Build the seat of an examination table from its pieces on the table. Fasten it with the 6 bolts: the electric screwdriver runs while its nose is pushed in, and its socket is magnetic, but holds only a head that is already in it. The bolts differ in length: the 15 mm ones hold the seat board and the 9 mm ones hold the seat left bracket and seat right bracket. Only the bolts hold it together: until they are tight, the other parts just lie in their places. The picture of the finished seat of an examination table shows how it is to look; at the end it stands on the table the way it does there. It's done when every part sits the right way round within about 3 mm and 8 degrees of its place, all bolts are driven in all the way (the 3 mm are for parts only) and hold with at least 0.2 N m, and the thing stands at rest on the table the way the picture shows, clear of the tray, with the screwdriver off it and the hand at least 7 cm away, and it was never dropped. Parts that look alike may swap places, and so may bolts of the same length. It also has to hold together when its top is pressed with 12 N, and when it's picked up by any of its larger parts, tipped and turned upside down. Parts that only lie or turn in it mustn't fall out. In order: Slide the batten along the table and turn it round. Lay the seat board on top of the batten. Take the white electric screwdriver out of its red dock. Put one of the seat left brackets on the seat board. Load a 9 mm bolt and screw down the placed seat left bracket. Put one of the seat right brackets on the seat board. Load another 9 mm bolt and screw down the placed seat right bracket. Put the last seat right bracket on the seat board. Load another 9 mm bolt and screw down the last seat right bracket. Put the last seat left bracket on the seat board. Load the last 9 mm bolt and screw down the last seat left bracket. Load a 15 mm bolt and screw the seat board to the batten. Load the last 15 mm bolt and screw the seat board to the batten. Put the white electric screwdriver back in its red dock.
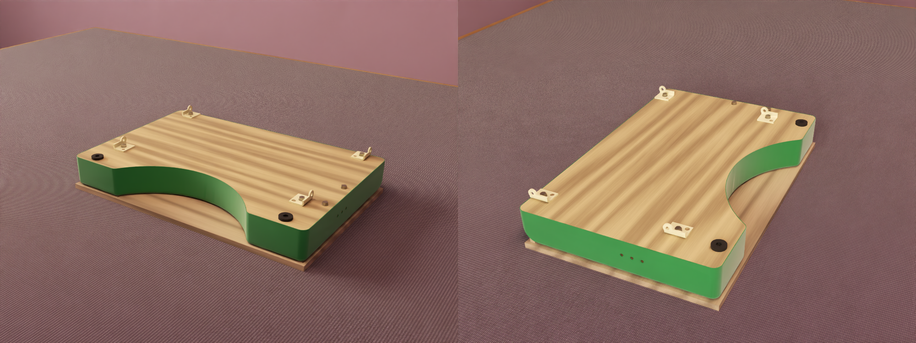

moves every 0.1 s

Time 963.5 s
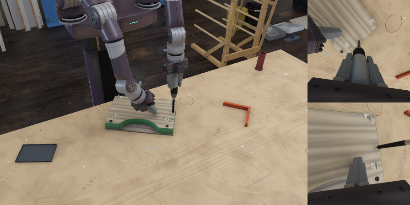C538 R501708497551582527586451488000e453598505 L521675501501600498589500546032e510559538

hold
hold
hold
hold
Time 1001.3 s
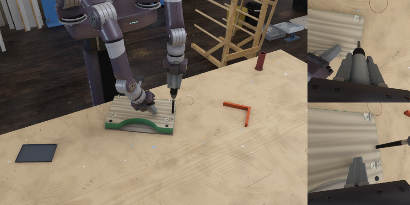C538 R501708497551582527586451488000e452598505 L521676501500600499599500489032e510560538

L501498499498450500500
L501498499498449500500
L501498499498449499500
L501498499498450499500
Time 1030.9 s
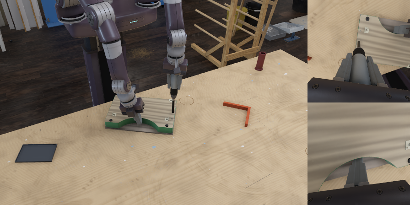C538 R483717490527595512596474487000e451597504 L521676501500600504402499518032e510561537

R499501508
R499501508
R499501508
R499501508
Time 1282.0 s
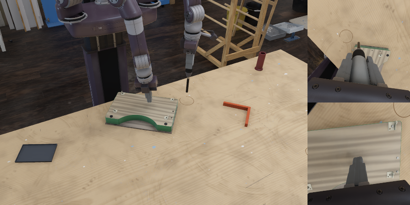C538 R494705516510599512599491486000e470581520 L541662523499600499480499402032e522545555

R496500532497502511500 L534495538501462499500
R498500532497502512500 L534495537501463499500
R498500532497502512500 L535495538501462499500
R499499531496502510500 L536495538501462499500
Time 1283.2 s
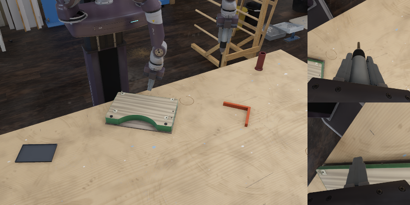C538 R494710543479598501596521479000e486587546 L587657572499600500600501493032e546545586

R498512499 L531497534501466499500
R498512499 L528496532500469499500
R499511499 L520495524500477499500
R498510500 L513495516501484499500
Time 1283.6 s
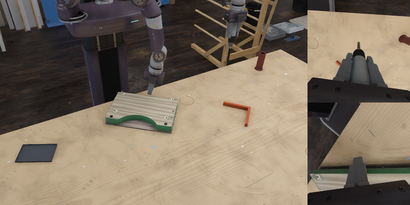C538 R494716543479598501596521479000e486592546 L599657585499600500593501537032e552548593

R498507500 L507496509501490499500
R498505499 L503497505500495500500
L500497503
hold
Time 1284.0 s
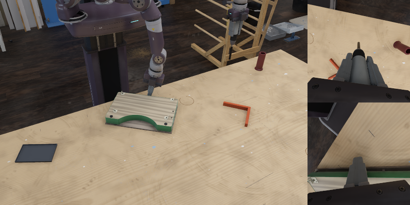C538 R493718542479598501596521479000e486595545 L602656587499600500589500546032e553549595

hold
L499498500
hold
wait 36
R499500500
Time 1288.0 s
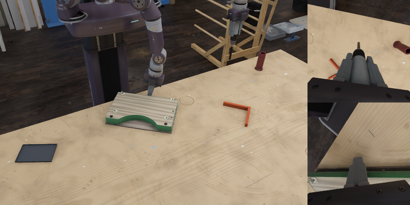C538 R493718542479598501596521479000e486595545 L602656587500600500589500546032e553549595

R498500498
R498499496
R497499495
R497499495
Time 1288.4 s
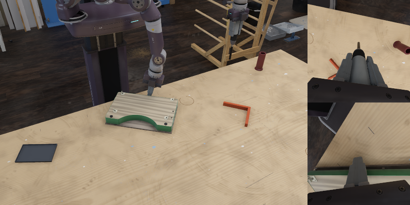C538 R493718540479598501596521479000e485595544 L602656587500600500589500546032e553549595

R497499495
R498499495
R497499494
R497499494
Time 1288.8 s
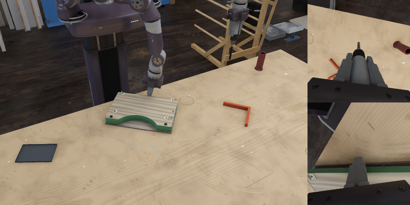C538 R492718538479598501596521479000e485595542 L602656588500600500589500546032e553549595

R497500493
R497500492
R497500492
R497500492
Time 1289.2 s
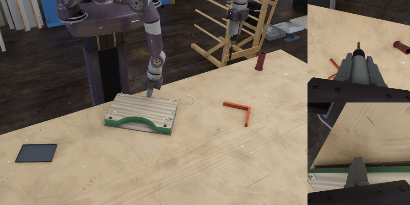C538 R492718536479598501596521479000e485595540 L602656587500600500589500546032e553549595

R498499492
R498500493
R498500493
R498500493
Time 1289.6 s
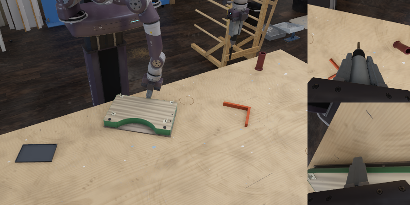C538 R491718533479598501596521479000e484595538 L602656588500600500589500546032e553549595

R498500493
R497500493
R497499493
R497499493
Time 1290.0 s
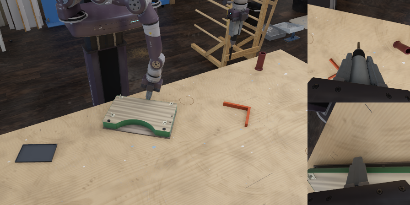C538 R491718531479598501596521479000e483595536 L602656587500600500589500546032e553549595

R497499494
R497499494
R497499494
R497500493
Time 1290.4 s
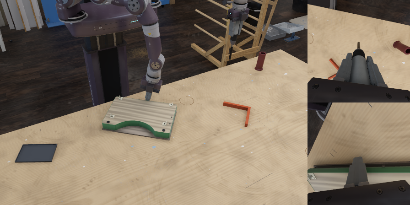C538 R490718529479598501596521479000e483595534 L602656588500600500589500546032e553549595

R497500494
hold
hold
hold
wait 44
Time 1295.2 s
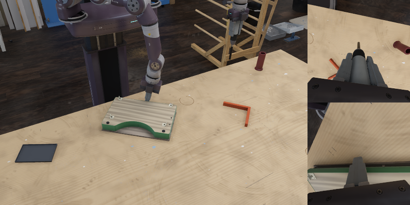C538 R490718528479598501596521479000e483595534 L602656587500600500589500546032e553549595

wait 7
R499499503
R500497508
R500485508
R499471505500500500540
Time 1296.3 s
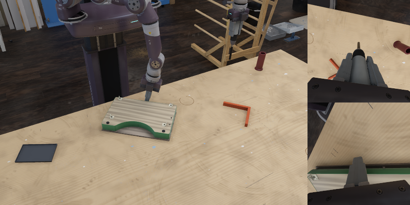C538 R490716530479598501596521479000e483592536 L602656587500600500589500546032e553549594

R498458499500500500540
R495452493500500499540
R487459479500500498523
R478471465500500497500
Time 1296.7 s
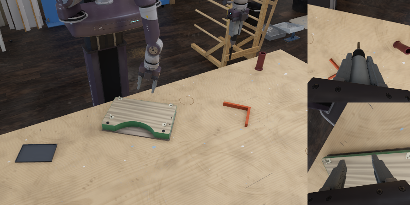C538 R488698526482598501596518479060e479574533 L602656588500600500589500546032e553549595

R473481458500500497500
R471484455500500496500
R471486456499500496500
R472487455499500496500
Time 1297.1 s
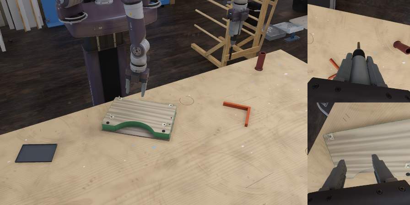C538 R476691507488599501597512479060e468566518 L602656587500600500589500546032e553549595

R474485456499500496500
R475483457499500497500
R476482456499500497500
R477482455499500496500
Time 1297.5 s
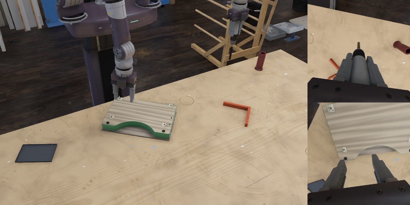C538 R466684489494600500598506479060e454561506 L602656587500600500589500546032e553549595

R478485457499500496500
R480487460499500497500
R484490468500500498500
R487493478500500498500
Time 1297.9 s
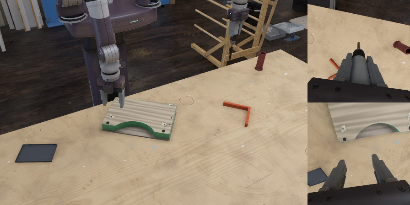C538 R458679472499600500598501479060e443558499 L602656587500600500589500546032e553549595

R491496487
R494497494
hold
hold
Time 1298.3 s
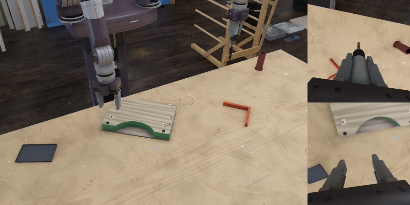C538 R455677469500600500598500479060e440558497 L602656587500600500589500546032e553549595

hold
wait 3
B500502500
B500509500
B500521500
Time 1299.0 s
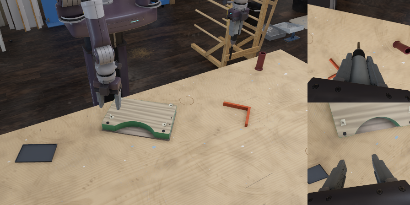C538 R456678469500600500598500479060e442558498 L603656588500600500589500546032e555549595

B501533500
B501543500
B501551500
R501499501 B501557500
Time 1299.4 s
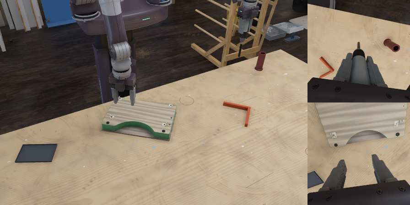C538 R472677477500600500598500479060e458558506 L619656596500600500589500546032e571549603

B501559501
B500560501
B500559500
B501553500
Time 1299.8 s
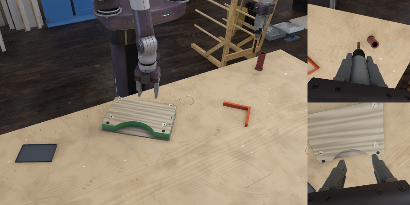C538 R496677489500600500598500479060e481558517 L642656608500600500589500546032e594549615

B501545500
B501537500
B500525500
B500513500
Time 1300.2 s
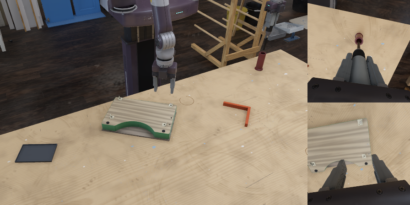C538 R511677496499600500598501479060e495558524 L658656615499600500589501546032e608549622

hold
hold
hold
hold
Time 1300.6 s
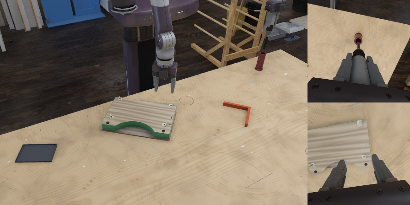C538 R510678496500600500598500479060e496558525 L657656615500600500589500546032e609549622

hold
hold
hold
hold
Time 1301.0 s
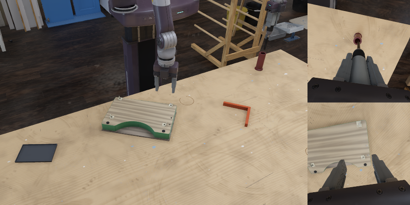C538 R511677496500600500598500479060e496558525 L658656615500600500589500546032e609549622

hold
hold
hold
hold
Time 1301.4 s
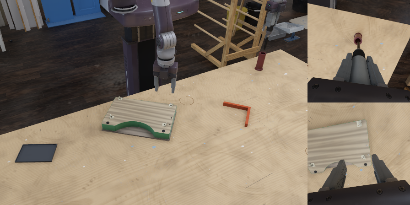C538 R511677496500600500598500479060e496558525 L658656615500600500589500546032e609549622

hold
hold
hold
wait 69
L498499501
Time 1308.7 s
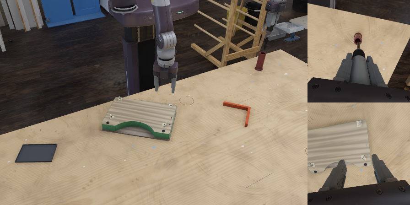C538 R511677496500600500598500479060e496558525 L658656615500600500589500546032e609549622

L497508500
L495519500
L496526500
L498528500
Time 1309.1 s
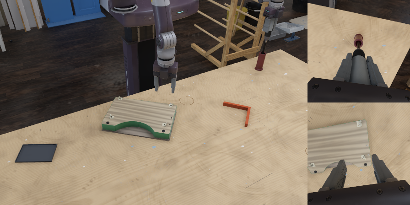C538 R511677496500600500598500479060e496558525 L657666615499600500589500546032e612554622

L499530500
L499531501
L497530501
L497527500
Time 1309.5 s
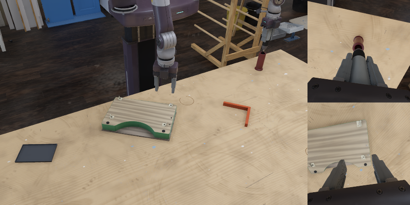C538 R511677496500600500598500479060e496558525 L657680615499600500589501546032e616564621

L497519499
L497511499
L497507500
L498506502
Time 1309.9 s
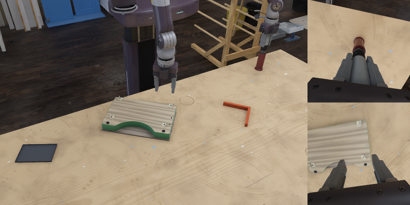C538 R511677496500600500598500479060e496558525 L656686615500600500589500546032e618570621

L498505502
L499503501
hold
hold
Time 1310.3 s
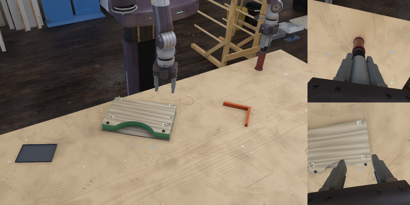C538 R511677496500600500598500479060e496558525 L657687615500600500589500546032e619571621

hold
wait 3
L498501501500500500528
hold
hold
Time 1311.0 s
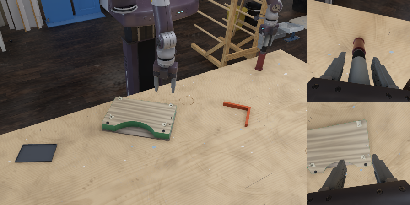C538 R511677496500600500598500479060e496558525 L656688615500600500589500546060e619572621

hold
L498495501
L499485501
L499473501
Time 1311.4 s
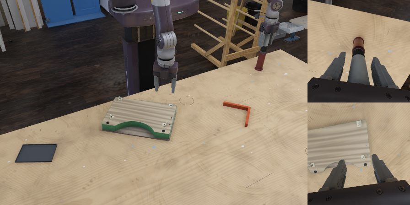C538 R511677496500600500598500479060e496558525 L656684615500600500589500546060e618569621

L498463502
L497458502
L498459501
L500465500
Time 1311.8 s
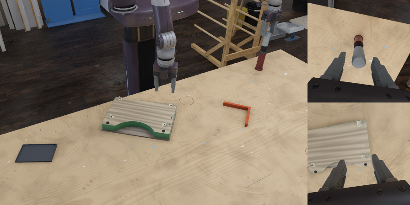C538 R511677496500600500598500479060e496558525 L656667616500600500589500546060e613557622

L500474499
L499484499
L499491499
L499494500
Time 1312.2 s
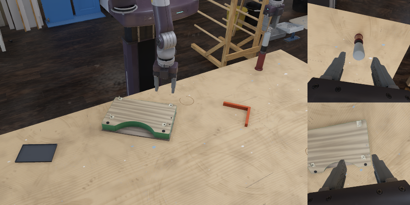C538 R511677496500600500598500479060e496558525 L656661615500600500589500546060e610552622

L499496500
hold
hold
hold
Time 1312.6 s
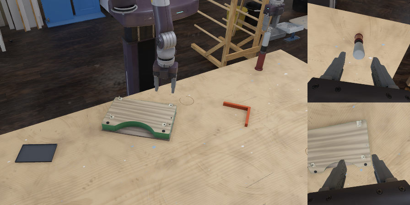C538 R511677496500600500598500479060e496558525 L657660615500600500589500546060e610551622

hold
hold
hold
hold
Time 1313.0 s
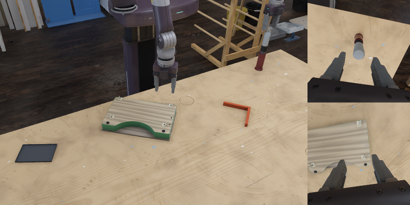C538 R511677496500600500598500479060e496558525 L657660615500600500589500546060e610551622

done
